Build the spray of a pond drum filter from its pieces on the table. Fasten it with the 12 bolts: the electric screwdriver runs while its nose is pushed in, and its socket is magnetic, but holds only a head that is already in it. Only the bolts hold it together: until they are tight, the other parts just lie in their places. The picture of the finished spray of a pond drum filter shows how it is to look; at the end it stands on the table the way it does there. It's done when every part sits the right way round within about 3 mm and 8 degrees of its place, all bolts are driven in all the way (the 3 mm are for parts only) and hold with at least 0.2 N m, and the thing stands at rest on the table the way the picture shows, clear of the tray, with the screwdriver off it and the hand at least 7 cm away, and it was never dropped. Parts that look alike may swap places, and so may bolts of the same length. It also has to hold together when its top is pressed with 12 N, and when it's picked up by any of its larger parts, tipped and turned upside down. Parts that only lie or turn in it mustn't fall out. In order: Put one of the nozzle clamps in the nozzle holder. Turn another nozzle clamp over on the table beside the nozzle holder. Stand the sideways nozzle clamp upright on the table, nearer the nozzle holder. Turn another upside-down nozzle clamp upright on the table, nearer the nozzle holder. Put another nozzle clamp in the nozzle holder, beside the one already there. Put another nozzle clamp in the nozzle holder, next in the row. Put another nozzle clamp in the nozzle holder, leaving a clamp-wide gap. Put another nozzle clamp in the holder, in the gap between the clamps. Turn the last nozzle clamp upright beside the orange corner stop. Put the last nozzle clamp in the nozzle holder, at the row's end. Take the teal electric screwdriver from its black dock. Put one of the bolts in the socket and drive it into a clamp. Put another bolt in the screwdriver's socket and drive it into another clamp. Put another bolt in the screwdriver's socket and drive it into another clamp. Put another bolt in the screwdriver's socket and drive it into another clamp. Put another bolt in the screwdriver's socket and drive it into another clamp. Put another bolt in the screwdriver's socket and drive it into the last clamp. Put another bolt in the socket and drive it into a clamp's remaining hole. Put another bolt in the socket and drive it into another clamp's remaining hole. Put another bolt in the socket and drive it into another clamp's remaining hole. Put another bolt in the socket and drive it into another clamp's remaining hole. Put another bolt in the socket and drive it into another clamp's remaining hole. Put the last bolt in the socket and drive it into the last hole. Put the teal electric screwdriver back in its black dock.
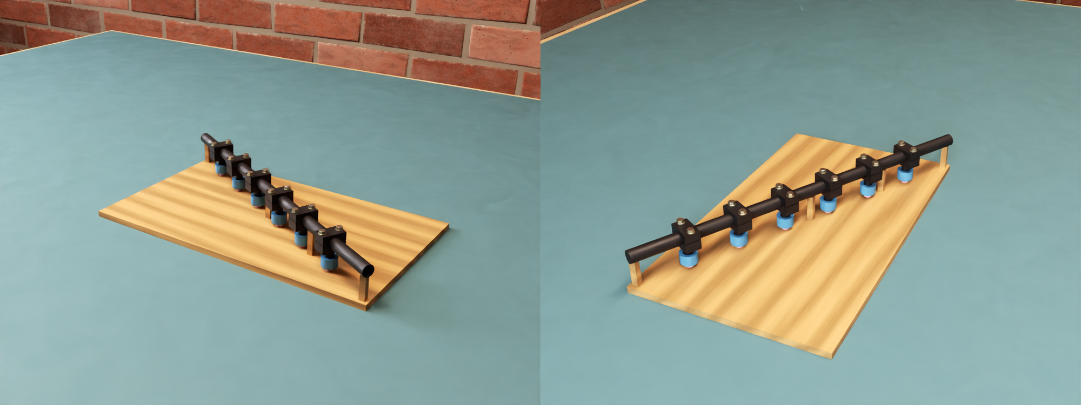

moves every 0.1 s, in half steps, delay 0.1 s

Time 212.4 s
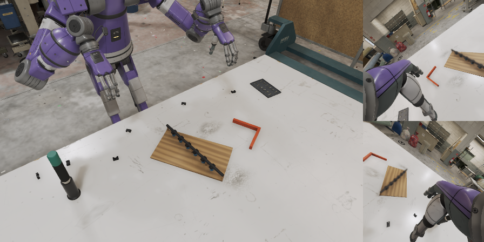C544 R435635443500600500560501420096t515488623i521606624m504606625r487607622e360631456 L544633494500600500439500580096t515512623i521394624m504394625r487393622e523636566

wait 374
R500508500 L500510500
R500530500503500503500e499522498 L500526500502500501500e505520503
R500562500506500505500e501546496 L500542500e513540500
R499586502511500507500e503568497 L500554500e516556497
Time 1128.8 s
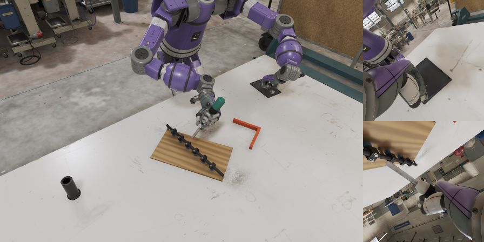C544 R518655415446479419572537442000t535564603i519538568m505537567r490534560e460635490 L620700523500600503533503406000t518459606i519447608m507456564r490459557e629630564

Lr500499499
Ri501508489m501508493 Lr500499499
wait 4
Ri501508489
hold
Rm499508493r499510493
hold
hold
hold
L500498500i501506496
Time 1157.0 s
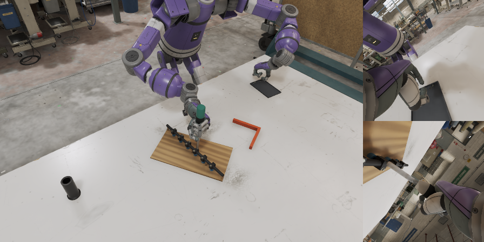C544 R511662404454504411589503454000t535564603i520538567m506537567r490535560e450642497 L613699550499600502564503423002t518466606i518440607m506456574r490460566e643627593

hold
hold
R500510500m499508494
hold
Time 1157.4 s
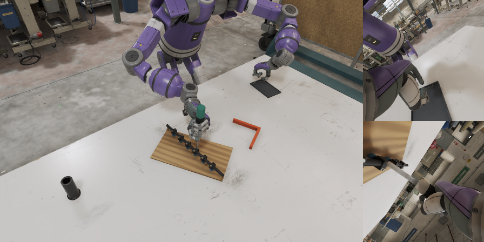C544 R511662404454504411589503454000t535564603i520538568m506537567r490535560e450642497 L613699550499600502564503423002t518466606i518440607m506456574r490460566e643627593

hold
Ri501509490
Rr500510493
Rm500508493
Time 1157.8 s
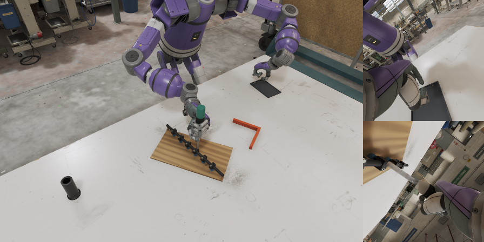C544 R511662404454504411589503454000t535564603i520538568m505537567r490535560e450642497 L613699550499600502564503423002t518466606i518440607m506456574r490460566e643627593

hold
hold
hold
hold
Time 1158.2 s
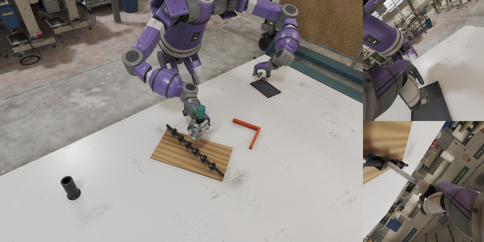C544 R511662404454504411589503454000t535564603i520538568m505537567r491535561e450642497 L613699550499600502564503423002t518466606i518440607m506456574r490460566e643627593

R502510499
Rm501508493
R500510500
hold
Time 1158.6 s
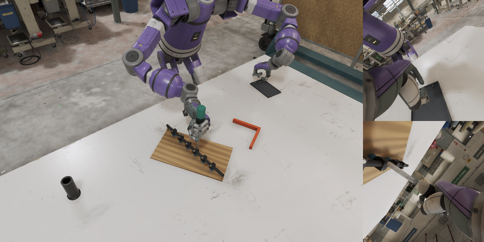C544 R511662404454504411589503454000t535564603i520538568m505537567r491535561e450642497 L613699550499600502564503423002t518466606i518440607m506456574r490460566e643627593

hold
hold
Rr499509492
hold
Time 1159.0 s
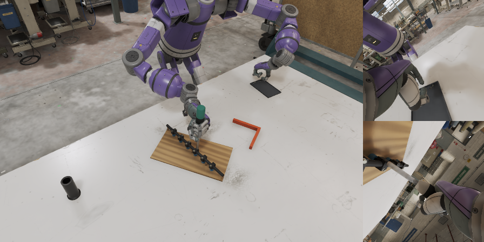C544 R511662404454504411589503454000t535564603i520538568m506537567r491535561e450642498 L613699550499600502564503423002t518466606i518440607m506456574r490460566e643627593

hold
Rm500508493
hold
hold
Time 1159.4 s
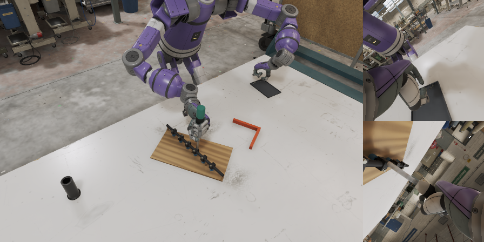C544 R511662404454504411589503454000t535564603i520538568m506537567r490535561e450642498 L613699550499600502564503423002t518466606i518440607m506456574r490460566e643627593

hold
R502510499m499508493
hold
hold
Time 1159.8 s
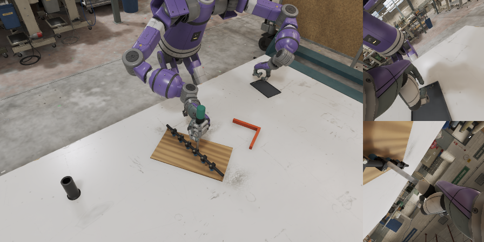C544 R511662404454504411589503454000t535564603i520538568m505537567r490535561e450642498 L613699550499600502564503423002t518466606i518440607m506456574r490460566e643627593

R500508500
hold
hold
Ri501508489
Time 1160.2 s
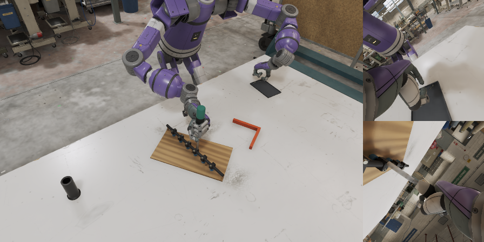C544 R511662404454504411589503454000t535564603i520538568m505537568r490535561e450642498 L613699550499600502564503423002t518466606i518440607m506456574r490460566e643627593

Rm501507493
hold
hold
hold
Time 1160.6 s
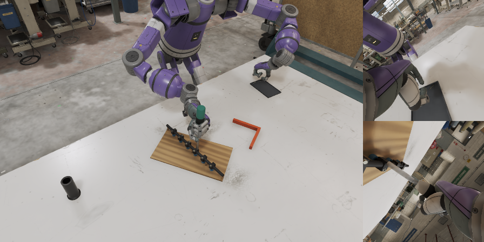C544 R511662404454504411589503454000t535564603i520538568m506537567r490535560e450642498 L613699550499600502564503423002t518466606i518440607m506456574r490460566e643627593

hold
hold
hold
hold
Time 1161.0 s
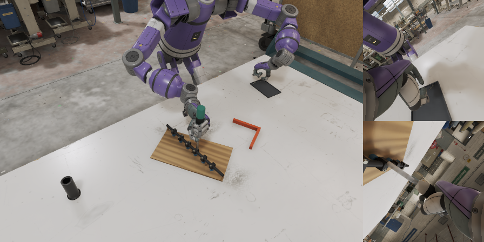C544 R511662404454504411589503454000t535564603i520538568m506537567r490535560e450642498 L613699550499600502564503423002t518466606i518440607m506456574r490460566e643627593

Rm500508493
hold
hold
hold
